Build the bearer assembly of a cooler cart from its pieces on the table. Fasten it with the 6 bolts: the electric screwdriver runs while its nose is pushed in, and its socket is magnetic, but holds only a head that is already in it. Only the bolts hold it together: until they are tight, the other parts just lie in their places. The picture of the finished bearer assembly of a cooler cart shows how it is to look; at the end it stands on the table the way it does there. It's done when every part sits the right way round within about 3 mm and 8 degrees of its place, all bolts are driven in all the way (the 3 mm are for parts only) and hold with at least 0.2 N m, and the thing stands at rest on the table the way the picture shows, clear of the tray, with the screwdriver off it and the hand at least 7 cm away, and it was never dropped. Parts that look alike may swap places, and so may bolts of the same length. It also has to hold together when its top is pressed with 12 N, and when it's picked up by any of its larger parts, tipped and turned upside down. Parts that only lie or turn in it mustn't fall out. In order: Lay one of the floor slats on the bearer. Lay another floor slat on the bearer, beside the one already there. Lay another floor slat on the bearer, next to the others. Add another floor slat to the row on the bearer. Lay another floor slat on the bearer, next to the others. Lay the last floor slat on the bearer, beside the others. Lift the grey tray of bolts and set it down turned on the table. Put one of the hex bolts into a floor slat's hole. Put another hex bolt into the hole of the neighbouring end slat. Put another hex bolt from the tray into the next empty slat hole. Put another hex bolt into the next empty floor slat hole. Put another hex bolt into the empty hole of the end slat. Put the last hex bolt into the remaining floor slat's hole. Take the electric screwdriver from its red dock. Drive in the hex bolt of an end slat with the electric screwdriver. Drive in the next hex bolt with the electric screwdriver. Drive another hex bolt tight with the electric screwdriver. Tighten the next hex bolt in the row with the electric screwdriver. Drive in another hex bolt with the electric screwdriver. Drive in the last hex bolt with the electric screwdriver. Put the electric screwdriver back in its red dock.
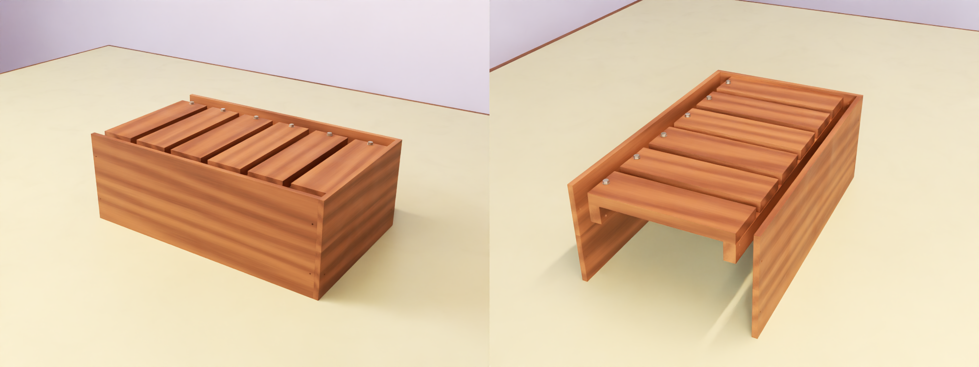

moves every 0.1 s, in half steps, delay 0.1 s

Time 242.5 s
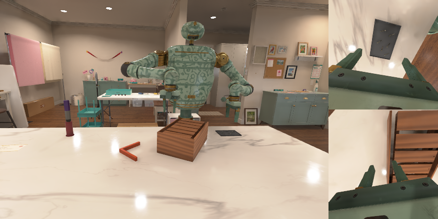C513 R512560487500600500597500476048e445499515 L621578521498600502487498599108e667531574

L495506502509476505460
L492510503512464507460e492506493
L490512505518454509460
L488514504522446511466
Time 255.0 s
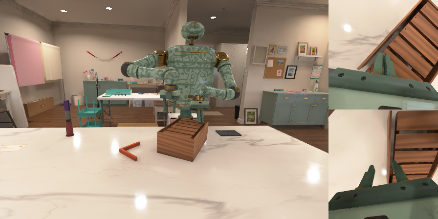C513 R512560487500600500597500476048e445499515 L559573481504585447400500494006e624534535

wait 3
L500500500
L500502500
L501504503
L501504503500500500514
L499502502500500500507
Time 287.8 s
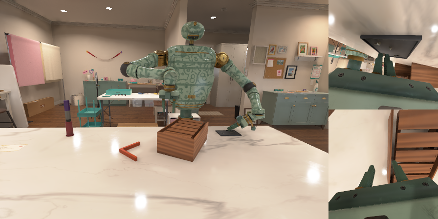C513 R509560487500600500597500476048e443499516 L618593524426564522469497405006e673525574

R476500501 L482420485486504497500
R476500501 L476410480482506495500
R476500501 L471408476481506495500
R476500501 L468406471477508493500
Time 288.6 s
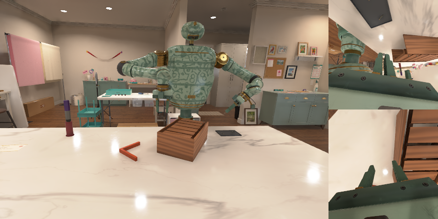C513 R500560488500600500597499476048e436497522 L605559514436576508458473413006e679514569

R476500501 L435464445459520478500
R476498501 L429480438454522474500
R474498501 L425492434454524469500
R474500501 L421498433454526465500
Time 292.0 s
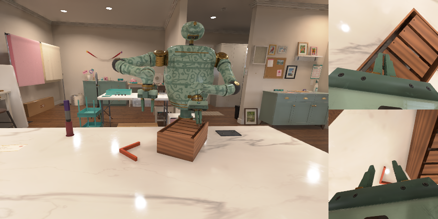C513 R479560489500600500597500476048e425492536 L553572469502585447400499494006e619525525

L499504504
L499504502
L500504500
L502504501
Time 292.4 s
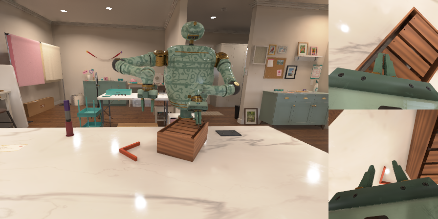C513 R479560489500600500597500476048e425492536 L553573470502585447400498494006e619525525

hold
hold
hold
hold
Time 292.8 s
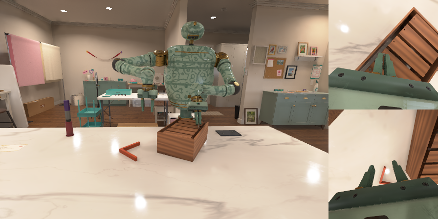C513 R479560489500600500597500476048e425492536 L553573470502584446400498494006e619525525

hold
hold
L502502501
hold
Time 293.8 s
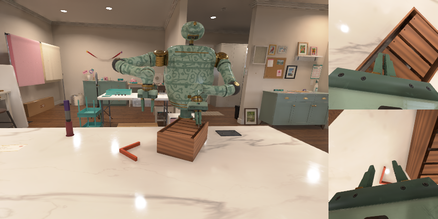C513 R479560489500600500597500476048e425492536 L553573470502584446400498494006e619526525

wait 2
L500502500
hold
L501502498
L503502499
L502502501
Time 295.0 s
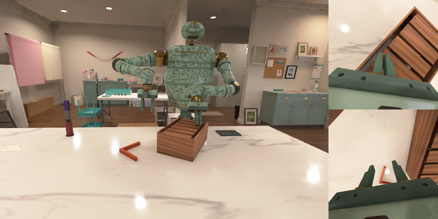C513 R479560489500600500597500476048e425492536 L553573470502585447400498494006e619526525

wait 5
L499500502
L499502502
L499504502
L499504502500500500515
L499502502500500500507
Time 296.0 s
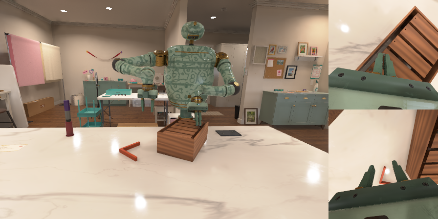C513 R479560489500600500597500476048e425492536 L553574469502584447400498493006e619526526

hold
hold
hold
L502496501
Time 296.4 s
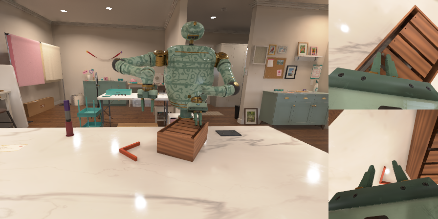C513 R479560489500600500597500476048e425492536 L553574470502585447400498493013e619526526

L500490500
L500480500
L499468504
L500466504e505488491
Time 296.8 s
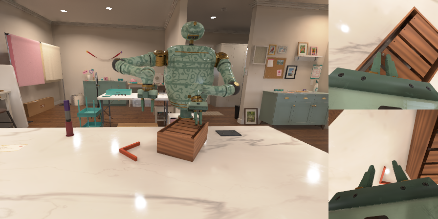C513 R479560489500600500597500476048e425492536 L553571470502585447400498494013e619525525

L500470504
L501480503
hold
hold
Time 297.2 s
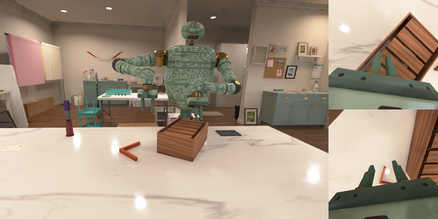C513 R479560489500600500597500476048e425492536 L553566470502585447400498494013e619524524

hold
hold
hold
hold
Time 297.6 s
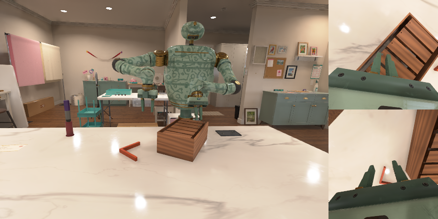C513 R479560489500600500597500476048e425492536 L553566470502585447400498494013e619524524

hold
hold
hold
hold
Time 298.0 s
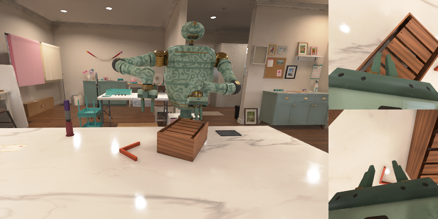C513 R479560489500600500597500476048e425492536 L553566470502585447400498494013e619524524

hold
hold
hold
hold
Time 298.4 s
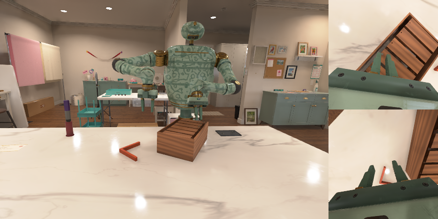C513 R479560489500600500597500476048e425492536 L553566470502585447400498494013e619524524

hold
hold
hold
hold
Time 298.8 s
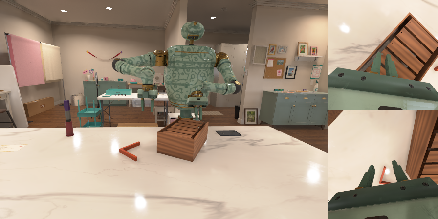C513 R479560489500600500597500476048e425492536 L553566470502585447400498494013e619524524

hold
hold
hold
hold
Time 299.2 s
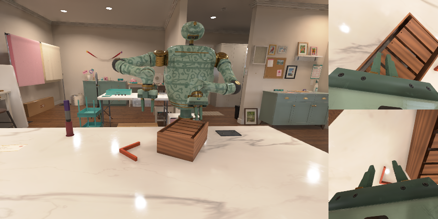C513 R479560489500600500597500476048e425492536 L553566470502585447400498494013e619524524

hold
hold
hold
hold
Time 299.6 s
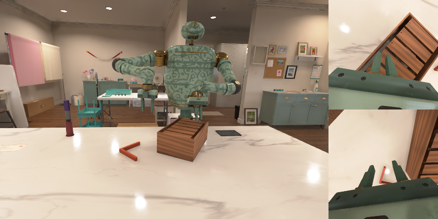C513 R479560489500600500597500476048e425492536 L553566470502585447400498494013e619524524

hold
hold
hold
hold
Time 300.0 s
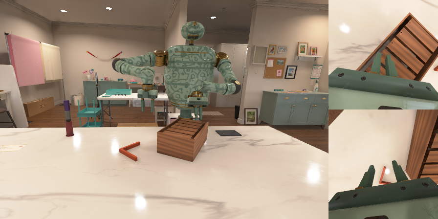C513 R479560489500600500597500476048e425492536 L553566470502585447400498494013e619524524

hold
hold
hold
hold
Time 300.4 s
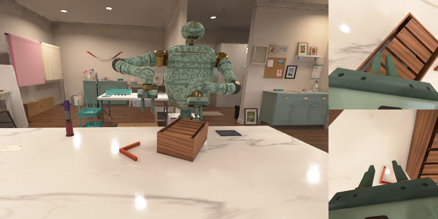C513 R479560489500600500597500476048e425492536 L553566470502585447400498494013e619524524

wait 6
L505496504501498503500
L512496509503496510509
L527498519505490519500
L542504529509484527500
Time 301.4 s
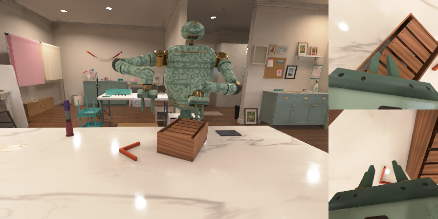C513 R479560489501600500597499476048e425492536 L555565472498586448401492490022e624525526

L558508539513476537500
L569514548517470545500
L577518556521466551500
L580520559525466551500
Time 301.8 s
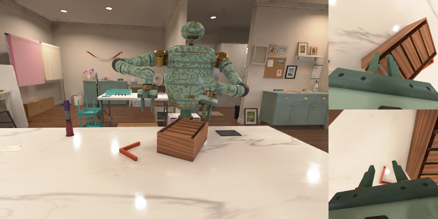C513 R479560489501600500597499476048e425492536 L571568484477588458415461464022e644530538

L582520560530466550500e610492588
L582518560534466550500
L580516559537466549500
L582516560540466546500
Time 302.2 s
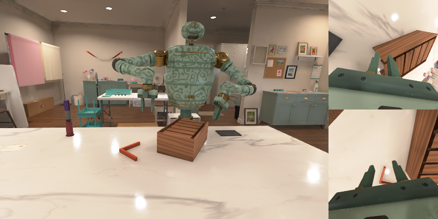C513 R479560489501600500597499476048e425492536 L586571494458585470441449437022e665527557

L584518560542468542500
L583518558544468541500
L583518558548470538500
L585518558550472537500
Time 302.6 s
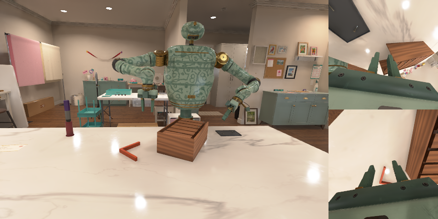C513 R479560489501600500597499476048e425492536 L604574507439578484474461412022e679516573

L580520554549474534500
L575524550549476530500
L563538543540484524500
L546550535531488519500
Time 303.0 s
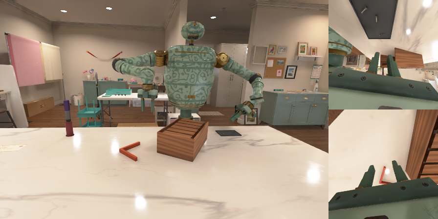C513 R479560489500600500597499476048e425492536 L620580517425566496496489401022e683511579

L528562522520492510500
L515564512511498504500
L506556507
L501542503
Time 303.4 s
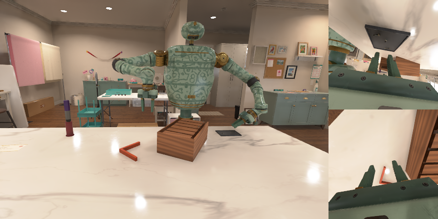C513 R479560489500600500597500476048e425492536 L625592520421561500499499400022e678518578

L500526500
L500514500
hold
hold
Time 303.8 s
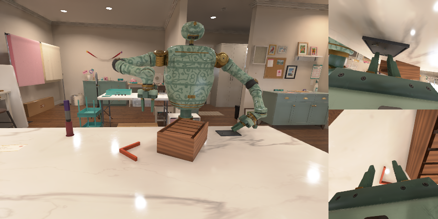C513 R479560489500600500597500476048e425492536 L625596520421562500499499400022e677521578

hold
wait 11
L500500500500498500490
L498502499
L499504502500500500500
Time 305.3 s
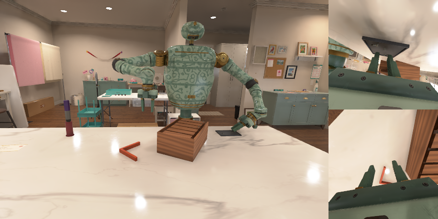C513 R479560489500600500597500476048e425492536 L625597520422562500500499400012e677521578

L499508502
L500510500
L500510500
L500510500
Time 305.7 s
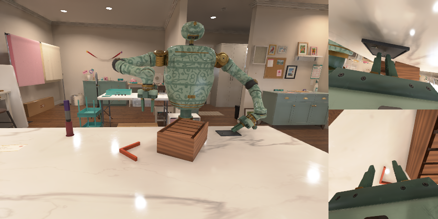C513 R479560489500600500597500476048e425492536 L625598520421562500500499400012e676522577

L499510502
L499508502
hold
L500500500
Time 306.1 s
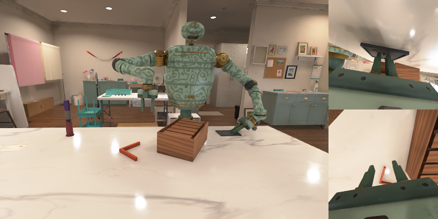C513 R479560489500600500597500476048e425492536 L624600520421562500500499400012e675523577

L500500500500500500488
hold
hold
hold
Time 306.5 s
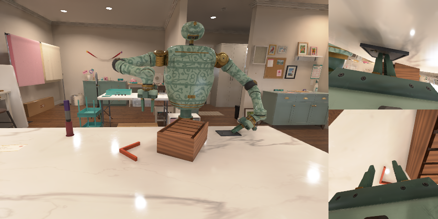C513 R479560489500600500597500476048e425492536 L624600520421562500500499400006e675523577

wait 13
L500494500
L500486500
L496472499498502499500
L491460495496502499500
L487442489491502496500
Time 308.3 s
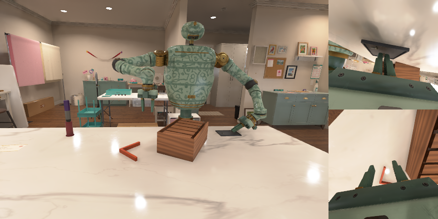C513 R479560489500600500597500476048e425492536 L624595519422563500499498400006e677520578

L482426485487504495500
L476416480484506492500
L468410477482508491500
L463410473478510489500
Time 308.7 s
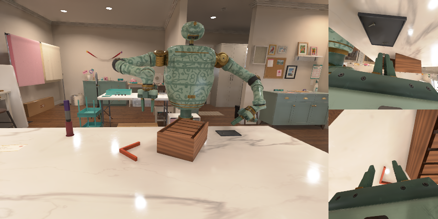C513 R479560489500600500597500476048e425492536 L620580516426567496495489401006e683511579

L462410470476512489500
L458414464473512485500
L451424460472514483500
L443438454469516480500
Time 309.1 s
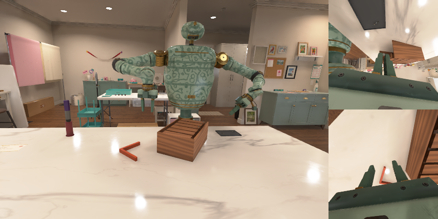C513 R479560489500600500597500476048e425492536 L611562509432573489484472405006e684506574

L436454449464520476500
L432470444462522470500
L427482440461524468500
L422492436462526464500e429548406
